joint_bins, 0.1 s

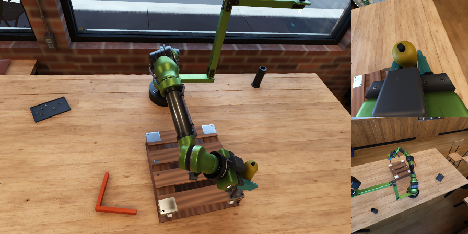R joints 14 54 28 55 8 88 -122, 566 169 202, 0 82 -58, 100 0 0, 40. Camera 837 -120 778, -66 14 -74, 12 99 8

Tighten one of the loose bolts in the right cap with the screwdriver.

128 128 128 128 128 128 128 65
